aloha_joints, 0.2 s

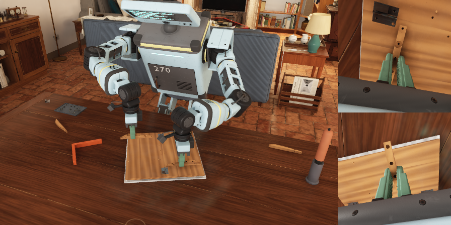R joints 123 9 -102 73 -84 79 129, 565 -13 82, 0 1 -100, -91 -42 -1, 10. L joints 93 29 -59 75 -118 99 -28, 609 223 33, 0 0 -100, -91 -42 0, 10. Torso joints 361. Base. Camera 1484 484 784, -82 -29 -50, -34 94 1
[1.623, 0.498, -1.028, 1.306, -2.057, 1.727, -0.480, 0.09, 2.151, 0.154, -1.788, 1.282, -1.461, 1.380, 2.247, 0.09, 0.361, 0.000, 0.000, 0.000]

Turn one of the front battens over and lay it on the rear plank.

[1.621, 0.497, -1.029, 1.304, -2.058, 1.723, -0.481, 0.22, 2.151, 0.153, -1.788, 1.281, -1.461, 1.380, 2.246, 0.00, 0.361, 0.000, 0.000, 0.000]
